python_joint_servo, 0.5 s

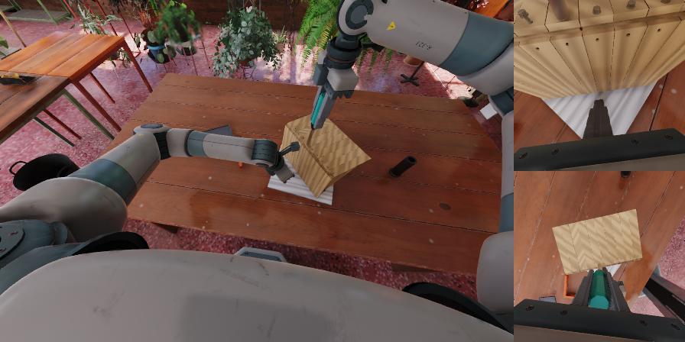R joints 94 30 -80 108 -83 100 -26, 552 -109 285, 0 0 -100, -96 -26 0, 28. L joints 60 23 -89 117 40 -69 43, 512 -73 22, 30 -42 -86, -81 -58 0, 0. Torso joints 695. Base. Camera 120 10 646, 52 8 -85, 15 -99 0
right.servo_j([1.636, 0.529, -1.398, 1.891, -1.453, 1.747, -0.460])
right.gripper.move(0.028)
left.servo_j([1.047, 0.393, -1.561, 2.034, 0.694, -1.199, 0.743])
left.gripper.move(0.000)
torso.move(0.695)
base.move(0.000, 0.000, 0.000)

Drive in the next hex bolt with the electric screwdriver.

right.servo_j([1.627, 0.530, -1.404, 1.893, -1.465, 1.739, -0.463])
right.gripper.move(0.000)
left.servo_j([1.040, 0.389, -1.570, 2.013, 0.699, -1.194, 0.736])
torso.move(0.694)
